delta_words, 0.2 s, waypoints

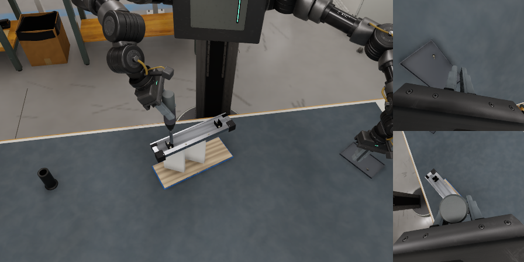R -73 717 645, 50 86 -5, -4 -4 -100, 37. L 623 1043 695, -23 97 -6, -97 -23 13, 9. Base. Camera 1099, 0 78 62, 100 -1 0

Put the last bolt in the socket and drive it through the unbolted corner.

R left 33 up 6 near 11 tipaway 1 cw 3 close 10 L right 35 up 1 near 4 tipaway 3 ccw 9 tipright 9 open 1 B500500500
